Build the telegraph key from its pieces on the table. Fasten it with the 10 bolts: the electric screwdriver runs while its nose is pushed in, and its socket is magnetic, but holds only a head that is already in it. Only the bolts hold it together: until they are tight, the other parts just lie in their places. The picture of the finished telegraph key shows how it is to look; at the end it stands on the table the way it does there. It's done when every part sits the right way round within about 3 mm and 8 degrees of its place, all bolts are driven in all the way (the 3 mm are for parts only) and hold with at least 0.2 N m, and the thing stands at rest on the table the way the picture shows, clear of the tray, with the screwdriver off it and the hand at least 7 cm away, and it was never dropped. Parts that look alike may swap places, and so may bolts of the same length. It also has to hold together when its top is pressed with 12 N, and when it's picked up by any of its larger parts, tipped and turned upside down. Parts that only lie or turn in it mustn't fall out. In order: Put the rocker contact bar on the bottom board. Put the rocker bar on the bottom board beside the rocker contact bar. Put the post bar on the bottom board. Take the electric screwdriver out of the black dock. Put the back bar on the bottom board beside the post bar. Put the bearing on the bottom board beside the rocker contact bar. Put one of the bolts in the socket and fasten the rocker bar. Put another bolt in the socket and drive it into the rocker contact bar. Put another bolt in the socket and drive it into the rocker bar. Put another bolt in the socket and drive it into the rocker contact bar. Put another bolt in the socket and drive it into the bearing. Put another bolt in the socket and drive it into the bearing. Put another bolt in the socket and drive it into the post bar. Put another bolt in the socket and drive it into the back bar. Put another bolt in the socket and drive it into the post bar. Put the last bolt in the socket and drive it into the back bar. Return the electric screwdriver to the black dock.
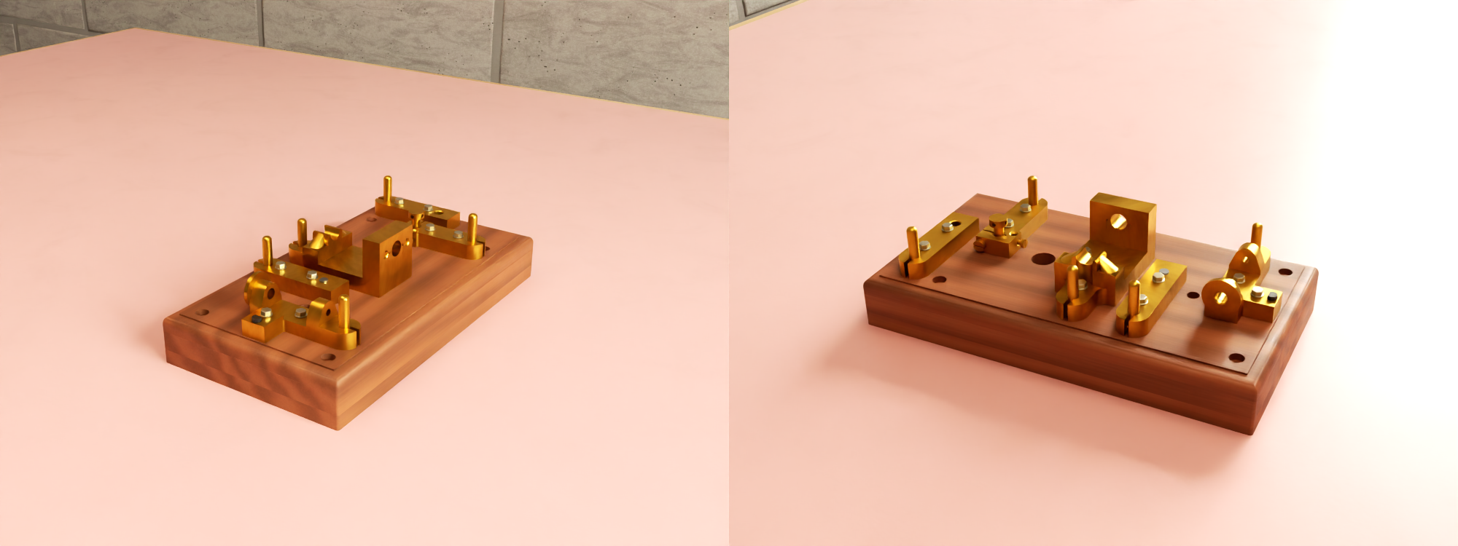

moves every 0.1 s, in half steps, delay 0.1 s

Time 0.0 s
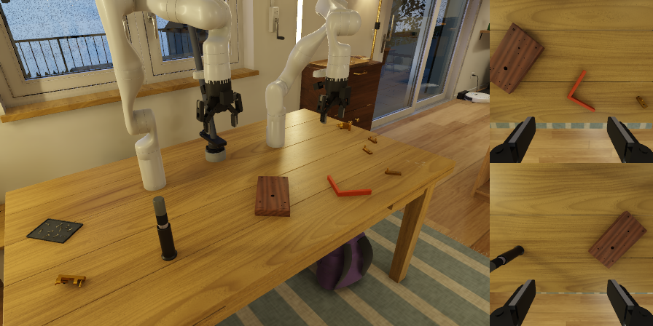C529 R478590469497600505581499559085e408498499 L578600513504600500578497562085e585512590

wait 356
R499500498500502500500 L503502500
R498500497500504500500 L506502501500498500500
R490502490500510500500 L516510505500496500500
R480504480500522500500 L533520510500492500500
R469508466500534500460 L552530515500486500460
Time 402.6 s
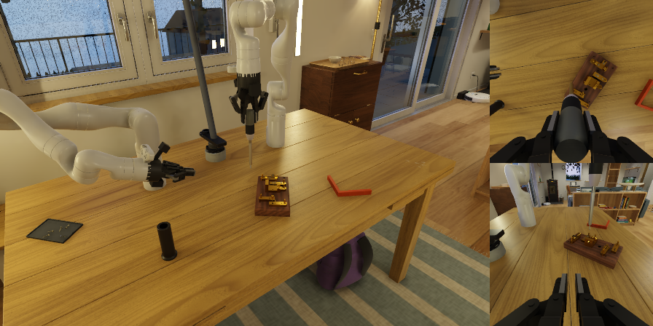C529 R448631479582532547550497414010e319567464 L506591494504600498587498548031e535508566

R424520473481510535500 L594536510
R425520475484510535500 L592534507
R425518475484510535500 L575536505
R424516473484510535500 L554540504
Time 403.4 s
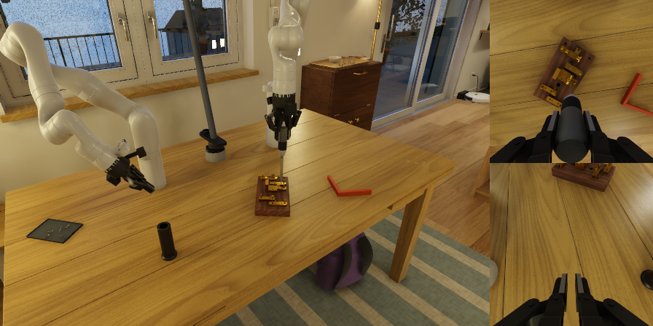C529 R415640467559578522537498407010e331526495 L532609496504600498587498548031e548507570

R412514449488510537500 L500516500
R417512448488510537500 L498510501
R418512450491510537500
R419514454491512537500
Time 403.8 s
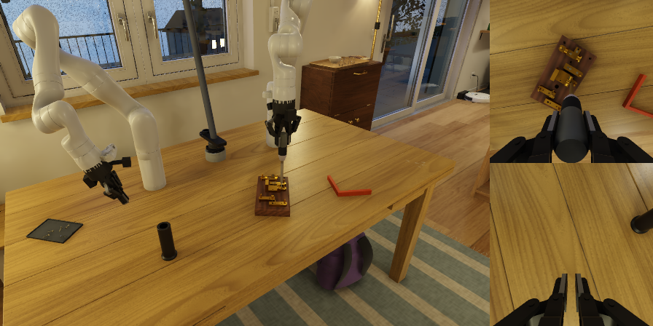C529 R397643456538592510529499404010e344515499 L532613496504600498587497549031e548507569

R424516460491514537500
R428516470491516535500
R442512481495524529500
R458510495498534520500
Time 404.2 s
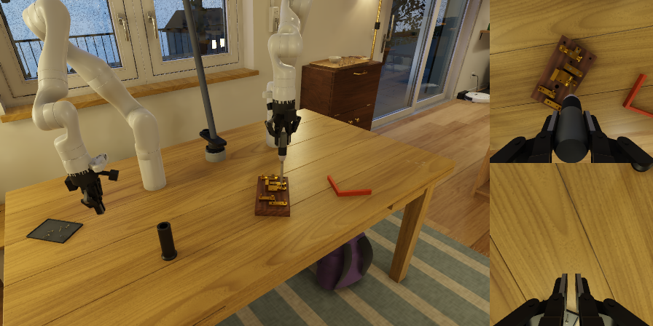C529 R380647448514599502518500402010e356509496 L532613496504600498587497548031e548507569

R470508503500544513500
R477506510501550507500
R485504509500554503500
R483504508498558501500
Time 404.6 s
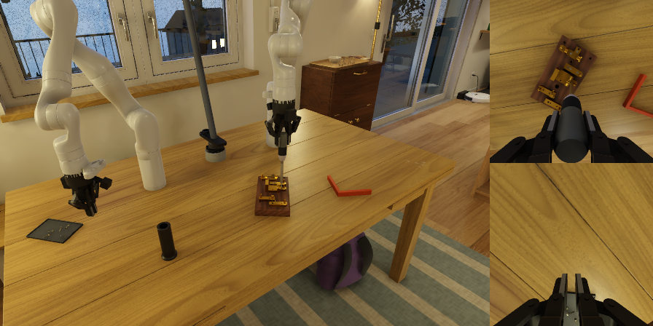C529 R374649448507600499484500401010e363506494 L532613496504600498587497548031e548507569

R485504507498558501500
R483504508500558500500
R485504507500556500500
R484504505500556500500
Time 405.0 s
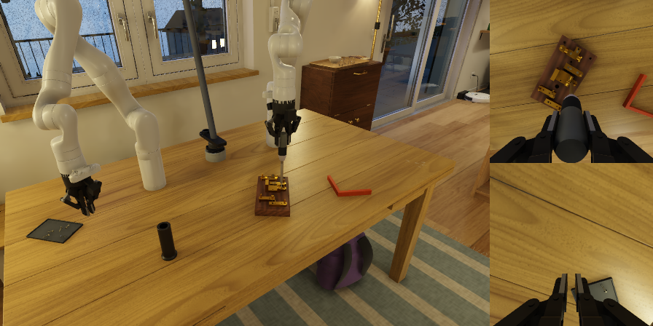C529 R371650448506600496443500418010e367505495 L532613496504600498587498548031e548507569

R484504505500558500500
R484502502500558500500
R484502499500556500500
R482504496500556500500
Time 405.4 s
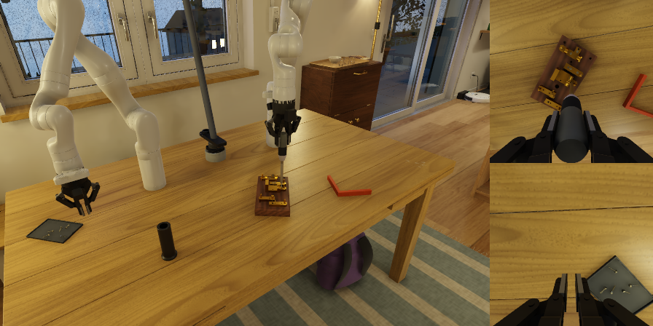C529 R367651448504600494414500449010e369504494 L532613496504600498587498548031e548507569

R479504496500556500500
R478504494500556500500
R478504494501558502500
R479506493501558502500
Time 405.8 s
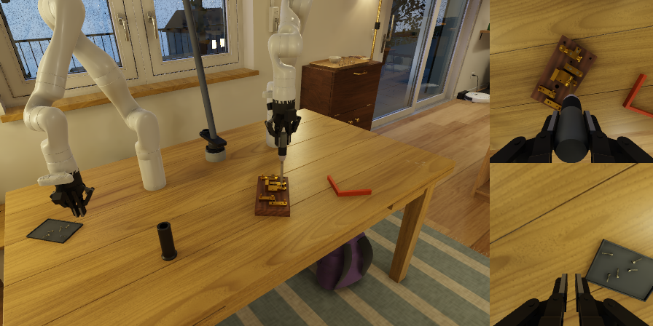C529 R362651446501600493401500489010e370505491 L532613496504600498587498548031e548507569

R481506492498556501500
R481504492498556501500e500504490
R479502493500558500500
R478504494500558500500
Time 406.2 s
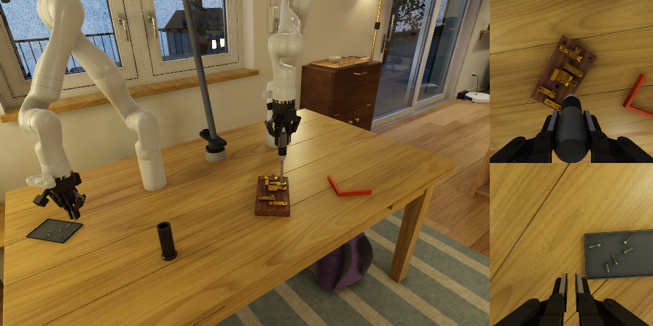C529 R357652444498600493405500532010e371506488 L532613496504600498587498548031e548507569

R479504493500556500500
R479504493500556500500
R479504493500556500500
R479506493501558502500
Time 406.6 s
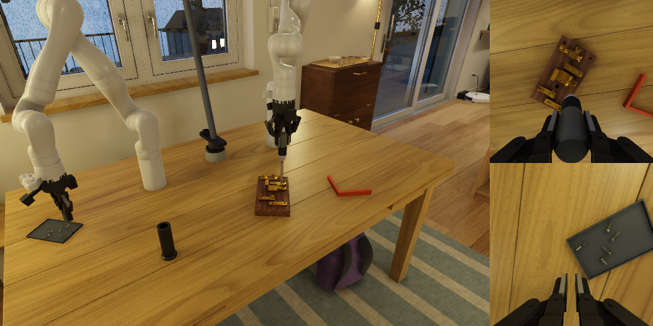C529 R351653443496600495428500569010e372506485 L532613496504600498587498548031e548507569

R479504493501558502500
R482504493500556500500
R484508495500552497500
R485512494501548494500
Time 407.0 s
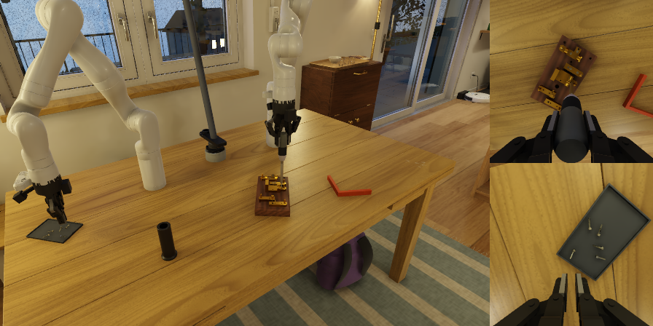C529 R346654442494600498463500593010e374508481 L532613496504600498587498548031e548507569

R489520496503536488500
R493528498501522479500
R499534498500512474500
R499532498500504477500
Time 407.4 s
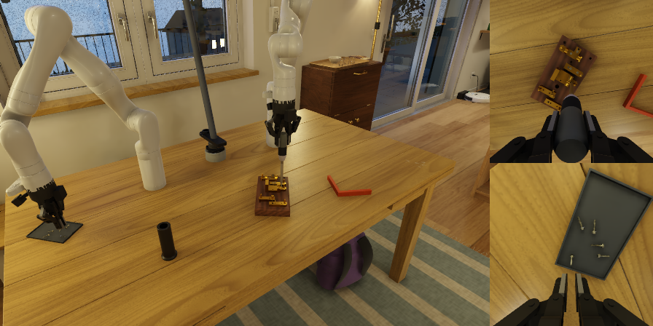C529 R344659442505600500486501599010e367512476 L532613496504600498587498548031e548507569

R502524499499500483500
R500514503500500490500
R501504502499500496500
hold
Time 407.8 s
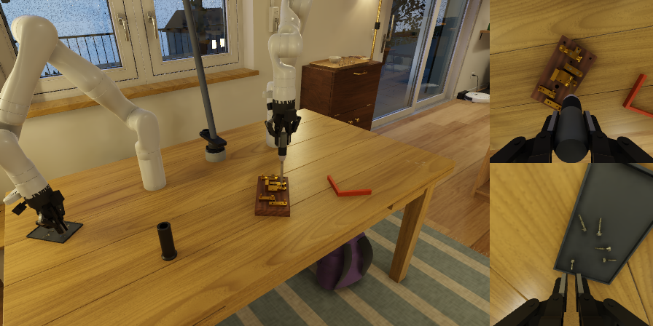C529 R345664442516599500487502599010e357518474 L532613496504600498587498548031e548507569

R500500500
hold
hold
hold
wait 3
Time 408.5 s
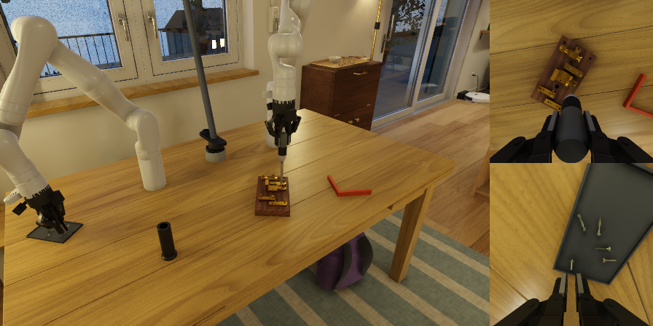C529 R345664442516599499487503599010e356518475 L532613496504600498587498548031e548507569

hold
hold
hold
hold
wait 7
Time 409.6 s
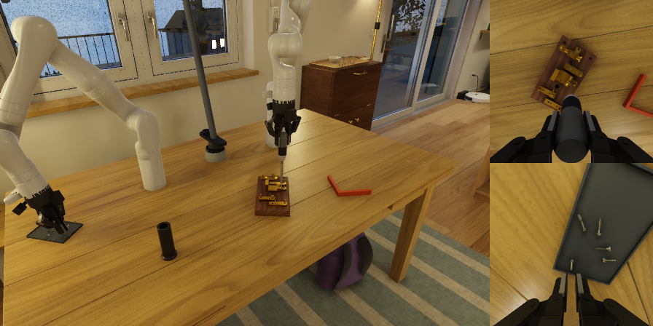C529 R345664442516599499487503599010e356518475 L532613496504600498587498548031e548507569

hold
hold
hold
hold
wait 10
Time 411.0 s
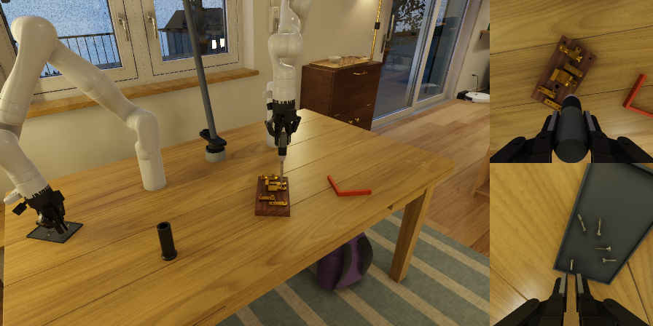C529 R345664442516599499487503599010e356518475 L532613496504600498587498548031e548507569

hold
hold
hold
hold
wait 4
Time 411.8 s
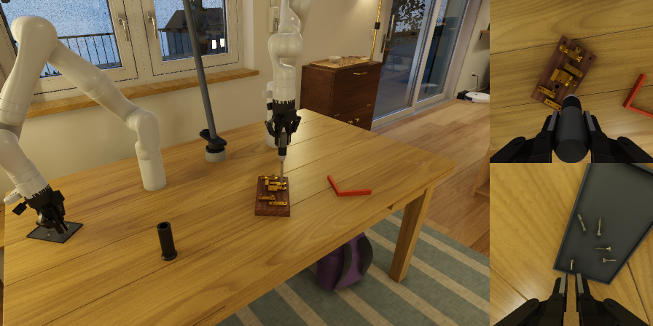C529 R345664442516599499487503599010e356518475 L532613496504600498587498548031e548507569

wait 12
L500500500
R503506500500504500500 L501502502
R504514502500510500500 L501506502
R504520502500510500500 L501506502
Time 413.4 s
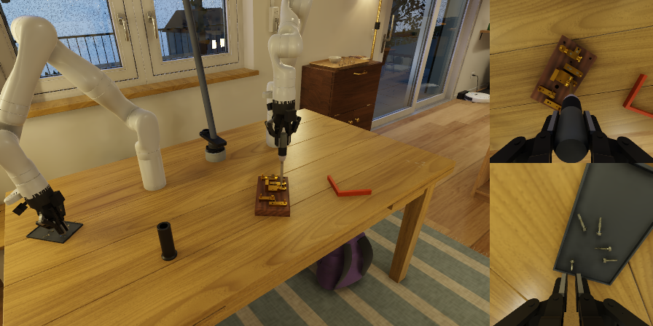C529 R345665442516599499490503599010e356518475 L532613496504600498587498548031e548507569

R500520500500506500500 L501506502
R498518501 L500504500
R498512501 L498502501
R500508500 L498500501
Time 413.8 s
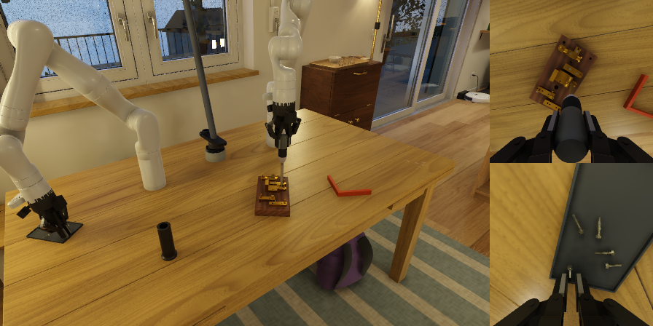C529 R345669442516599499494502600010e354520473 L532615496504600498587498549031e548508568

hold
R500508500
hold
hold
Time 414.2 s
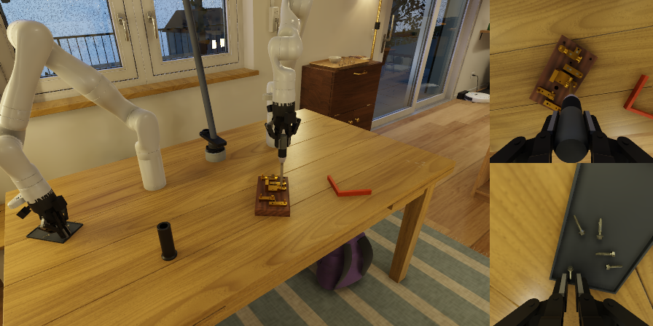C529 R345669442516599498493503600010e354520473 L532615497504600498587498548031e548508569

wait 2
R500506500500500500495
R500506500500500500495 L500502500
R500506500500500500495 L500504500
R502508503500500500494 L500506500
L500504500
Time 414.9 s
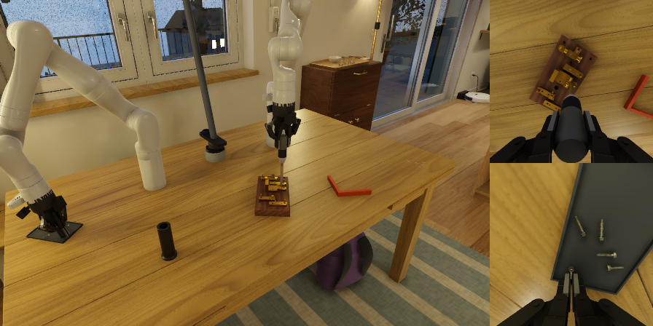C529 R345669442516599498493503600002e353520473 L532615497504600498587497548031e548508568

L497504502
L495504504
L500502497
L504500492
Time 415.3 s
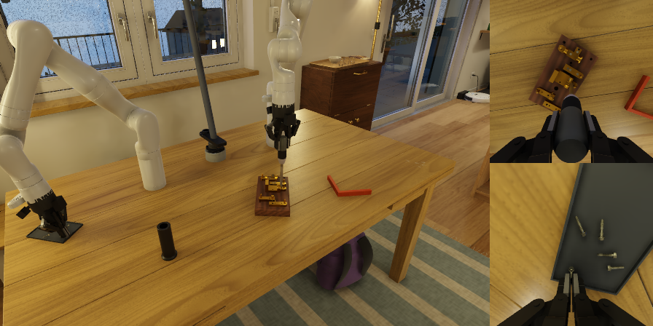C529 R345669442516599497493504600002e353520473 L531617497504600498587497549031e548508568

L506500498
L501500507
L497500502
L494500492
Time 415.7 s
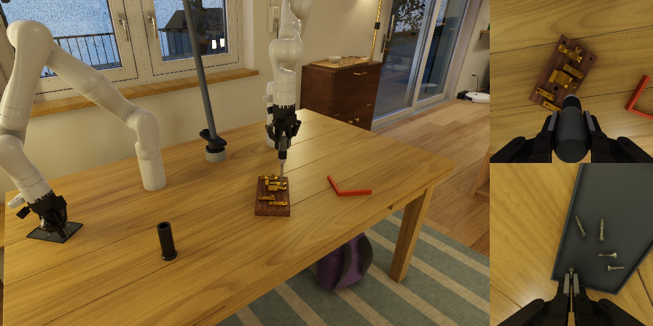C529 R345669442516599497493504600002e353520473 L532617497504600498587498549031e548508568

L501500494
L505500504
L501500504
L492500499
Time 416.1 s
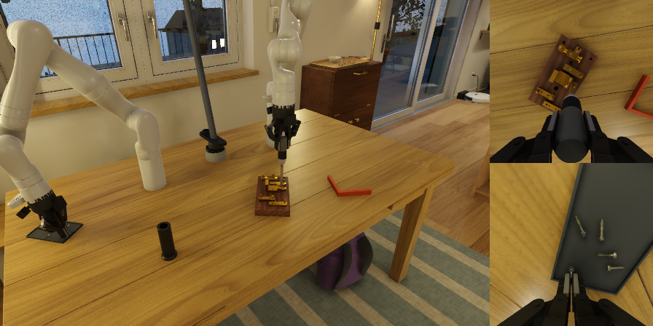C529 R345669442516599497493504600002e354520473 L532617496504600498587497548031e548508568

L498502497
L508502497
L510502500500498503500
L501504502
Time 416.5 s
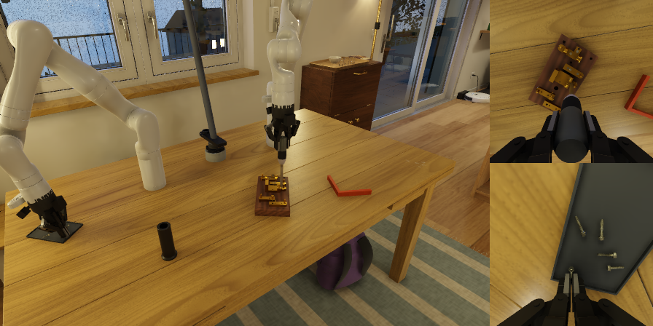C529 R345669442516599497493504600002e354520473 L532617496504600498587497548031e548508567

hold
hold
hold
hold
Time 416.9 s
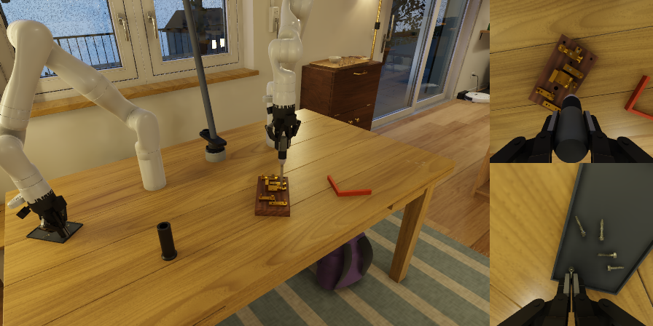C529 R345669442516599497493504600002e354520473 L532617496504600498587497549031e548508567

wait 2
R502506503
L500506500
R501502502 L500508500
R501494502503500500500 L499510498
R501484502502500506500 L497510500
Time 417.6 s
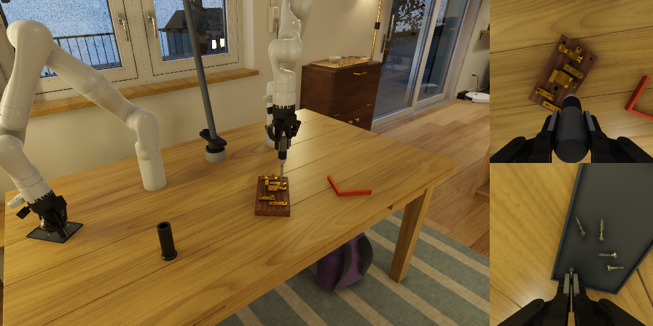C529 R345669442516599497493504600002e353520473 L532617496504600499587498549031e548508567

R499466498500500513500 L498512501
R500458500502500519500
R500454500503494523500
R504458502501484524500
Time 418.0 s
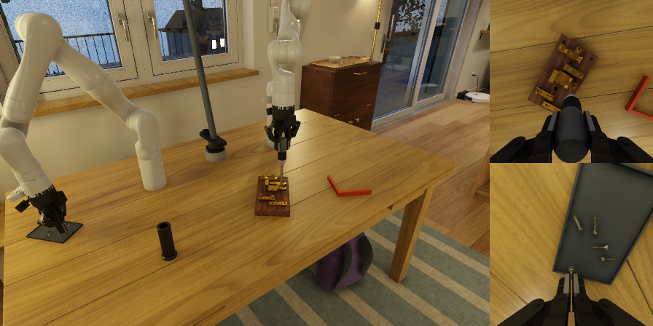C529 R345663442508600498493502600002e362515475 L532617496504600499587497549031e548508567

R507466502500472520500
R514478505500460513500 L500510500
R516486505501450507500e508486524
R519492505500446503500
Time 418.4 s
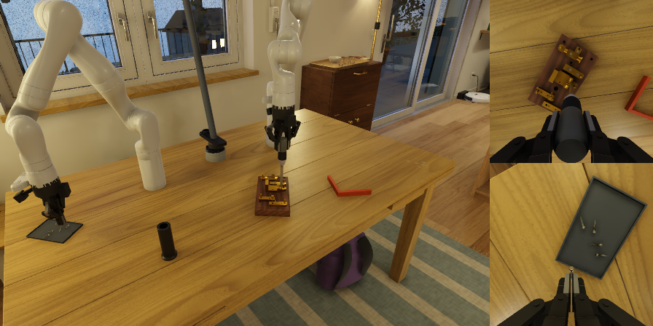C529 R346655442494600498474500597002e374509478 L532617496504600499587497549031e548508567

R516494505500444500500
R519496508500444497500 L498510501
R521494507499444498500
R519494505500444500500
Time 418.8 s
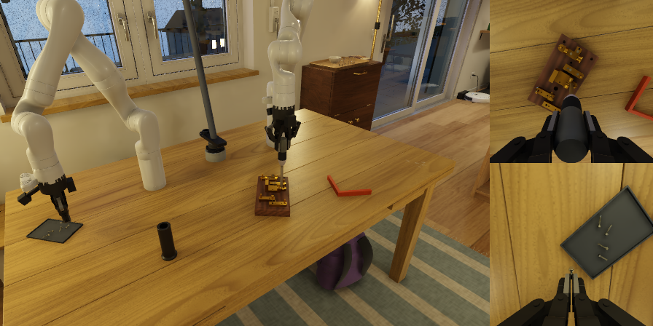C529 R351654443495600496437500578002e373507483 L532618496504600499587497549031e548509567

R519494505500442500500 L500508500
R521496507500442500500
R519496505500444500500
R519494505500444500500
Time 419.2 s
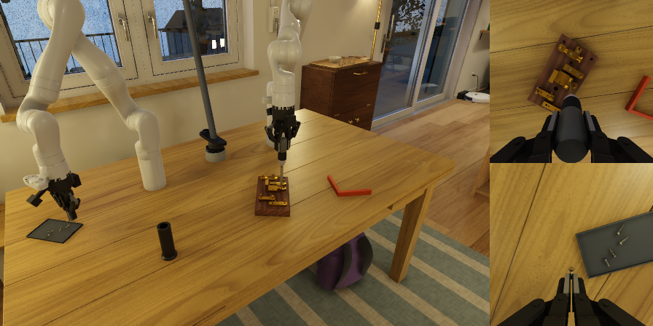C529 R356653444497600494410500544002e372506487 L532618496504600499587497549031e548509567

R519494508500444500500
R519494508500444500500
R519496505502442499500
R519498505502442499500
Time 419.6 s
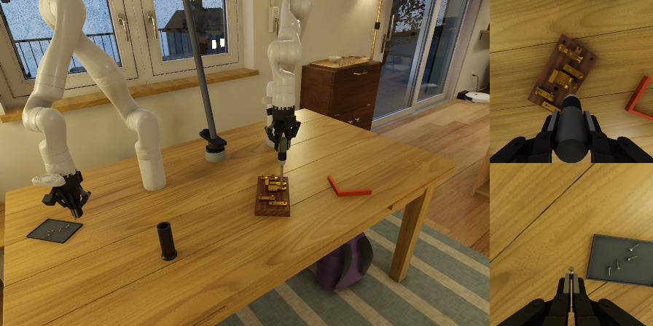C529 R361652446499600493400499502002e372505490 L532618496504600499587497549031e548509567

R519498505499444498500 L500510500
R518496507499444498500
R517494502500442500500
R517494499500442500500
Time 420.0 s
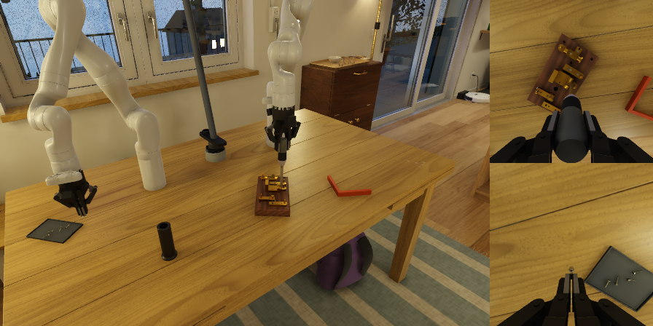C529 R366651448503600493408500460002e370504493 L532618496504600499587497549031e548509567

R518494497500444500500
R516496498502444499500
R516496495502444499500e481504505
R514496492500444500500 L498508501
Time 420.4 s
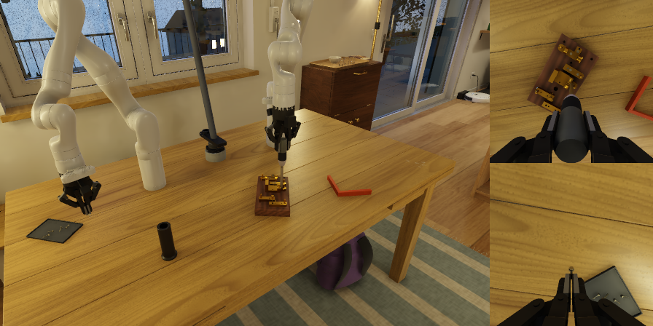C529 R370650448505600495434500425002e369504494 L532618496504600499587497549031e548509566

R514494492500442500500
R515494493500442500500 L498508501
R515496491500444500500
R515496491502446499500 L498510501
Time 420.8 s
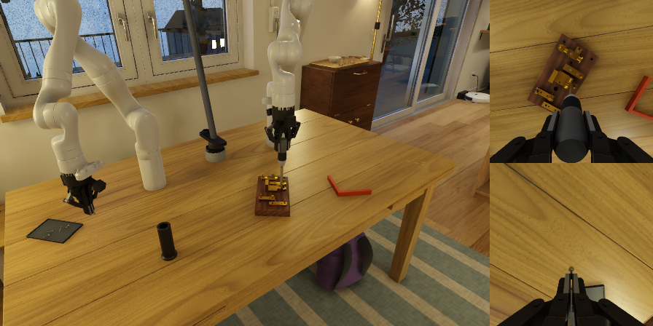C529 R373648448506600498471500404002e366505495 L532618496504600499587497549031e548509567

R519494492500448497500
R528492494499452493500 L500510500
R544490498502460483500
R559486505503472475500
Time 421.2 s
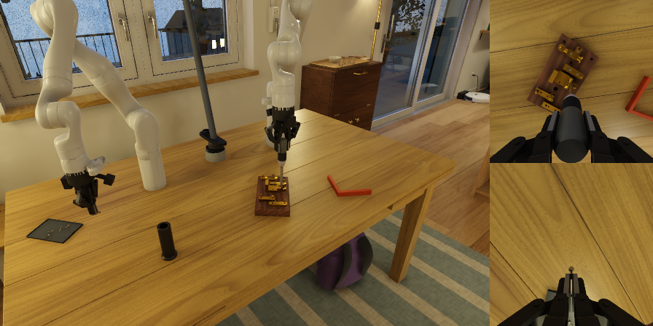C529 R378647447509600501510500401002e362506495 L532618496504600499587497549031e548509567

R575484518507480469500e445522510
R585482531509484465500
R591482538511486461500
R596482545511488461500
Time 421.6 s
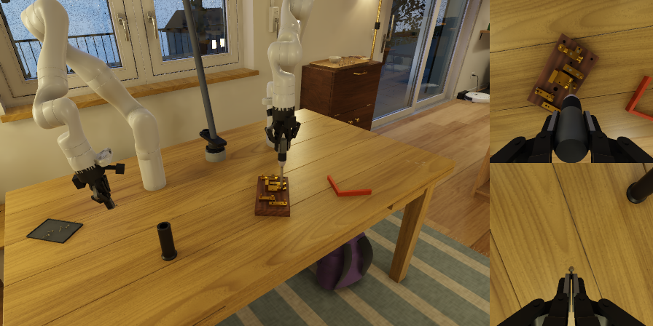C529 R393643451528596507528499404002e352510497 L532618496504600499587497549031e548509566

R599482552513488462500 L501510502
R602482560515488463500
R602482566515488463500 L500510500
R603480567515488463500
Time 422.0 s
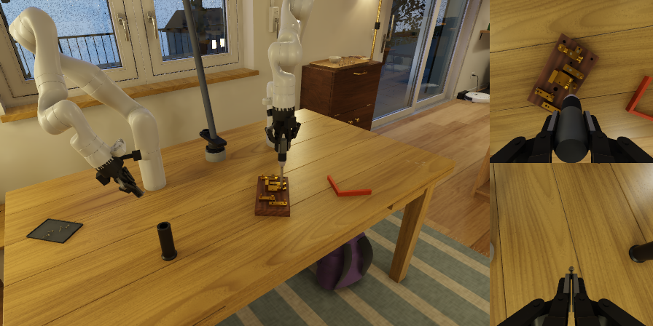C529 R413638461551584519537499407002e342518495 L532619496504600499587497549031e549509567

R599478560516488462500
R594480549517488464500 L500510500
R591484538519488465500
R590486531519488465500
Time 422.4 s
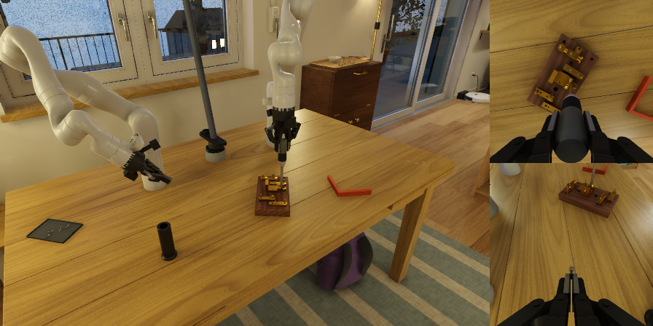C529 R434633474568566533545498411002e332530485 L532619496504600499587497549031e548509566

R587486531520486467500 L498510501
R586484529518488468500
R583482532518490471500 L498510501
R577482534516492478500 L498510501
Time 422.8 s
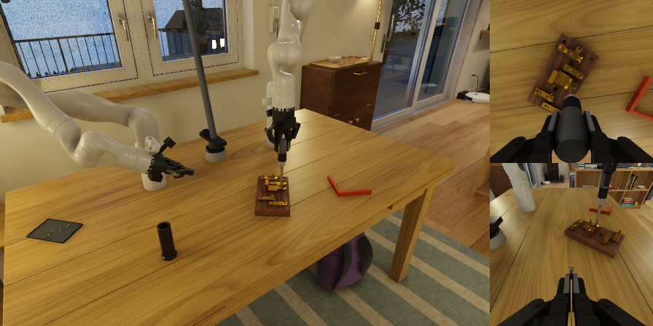C529 R452630480577542548554497416002e328552463 L532619496504600499587497549031e548509566

R567488534511494484500
R556494530507498489500
R540500522
R528502516 L499510498
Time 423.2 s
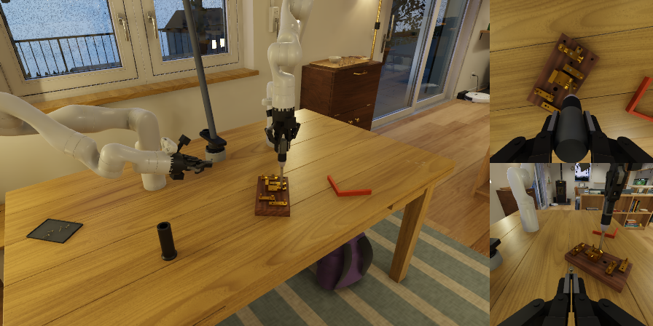C529 R467626487579528554557497418002e333568448 L532619496504600499586497550031e548509566

R516502511
R505502506
L498510501
hold
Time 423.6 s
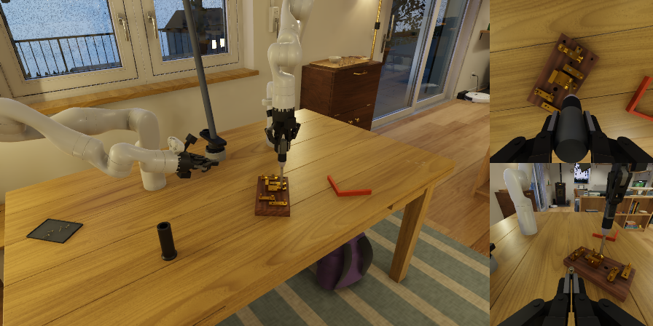C529 R471627489580527554557497418002e336569445 L532619496504600499587497549031e548509566

hold
R502500499500498500500
hold
R500500500
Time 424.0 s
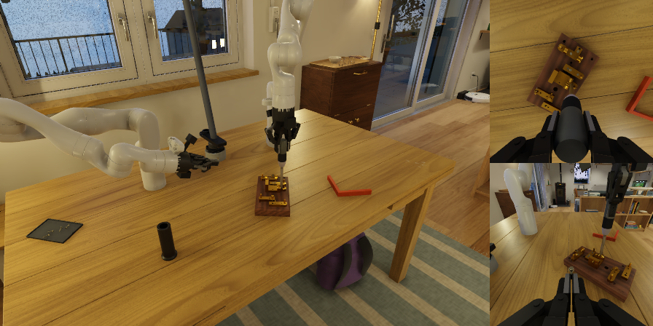C529 R471627489579527554557497418002e336569445 L532619496504600499587497549031e548509566

hold
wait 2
L498508501
L498504501
L498498501e494498505
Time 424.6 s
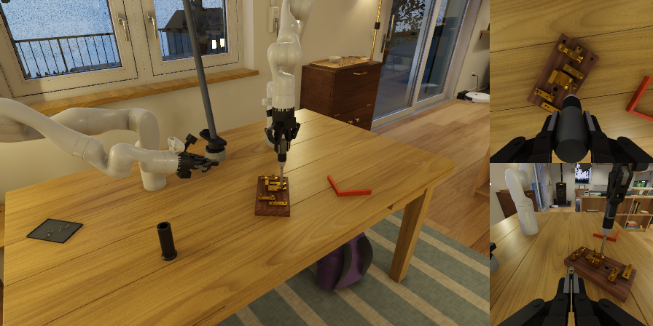C529 R471627489579527555558497418002e336569445 L532619496504600499587497549031e548509566

L498488501
L497474500
L494450499
L489430496500502500500
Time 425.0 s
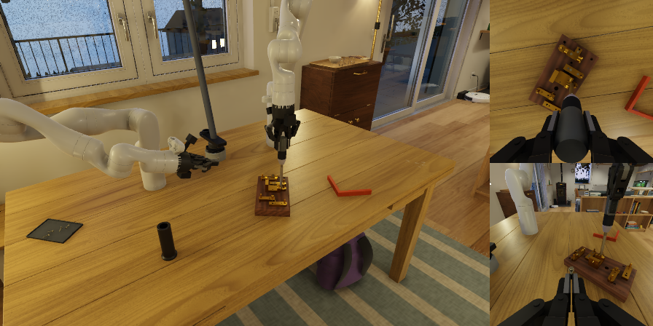C529 R471627489579527555558497418002e336569445 L531615496504600498587497549031e547508568

L472428496500504500500
L451428495500506500500
L429434500502508499500
L416440502502510499500
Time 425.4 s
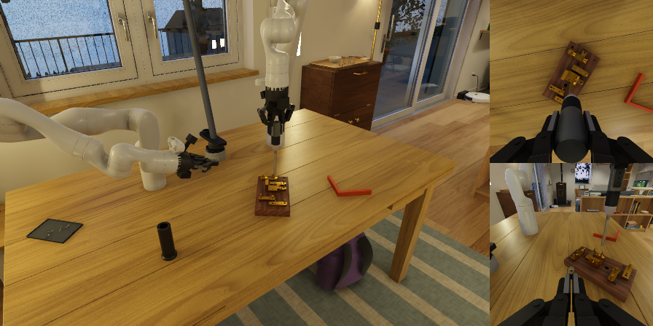C529 R471627489579527555558497418002e337569445 L524600496504600498589498546031e545506570

L408446503500512500500
L407446501500512500500
L405446498500512500500
L405446495500512500500
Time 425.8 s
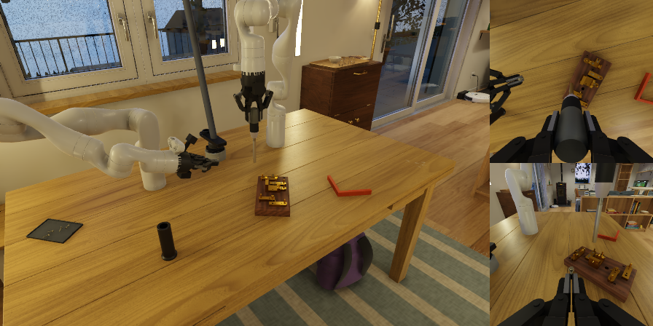C529 R471627489579527555558497418002e337569445 L504588496504600498592497539031e538507568

L408452493500510500500
L411460493500510500500
L420474489500508500500
L434486480
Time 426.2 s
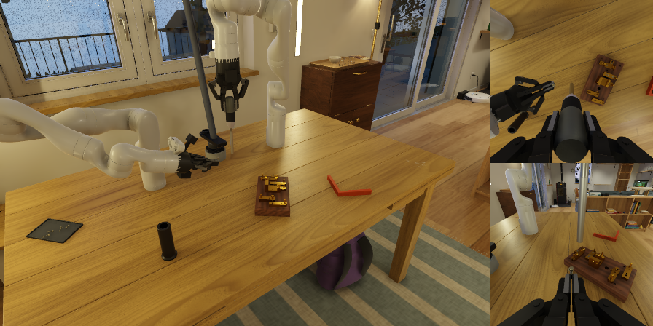C529 R471627489579527555558497418002e337569445 L485578495504600498595497531031e528512561

L452498477498502501500
L465502481498502501500
L479500489
L489498493
